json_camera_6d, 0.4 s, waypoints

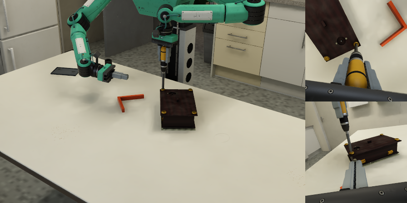R -128 -117 1832, 95 22 -21, -29 43 -85, 2. L 52 -193 1764, -2 89 45, -80 -28 53, 30. Base. Camera 860, 1 -89 -45
{"right": {"position": [-0.128, -0.117, 1.832], "rotation": [0.101, -0.873, -0.478, -0.287, 0.434, -0.854], "gripper": 0.002}, "left": {"position": [0.052, -0.193, 1.764], "rotation": [-0.602, 0.348, -0.719, -0.798, -0.283, 0.531], "gripper": 0.030}, "base": [0.000, 0.000, 0.000]}

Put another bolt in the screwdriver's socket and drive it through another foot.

{"right": {"position": [-0.125, -0.116, 1.831], "rotation": [0.103, -0.873, -0.477, -0.288, 0.433, -0.854], "gripper": 0.000}, "left": {"position": [0.052, -0.190, 1.766], "rotation": [-0.600, 0.359, -0.715, -0.800, -0.283, 0.529], "gripper": 0.020}, "base": [0.000, -0.001, 0.000]}
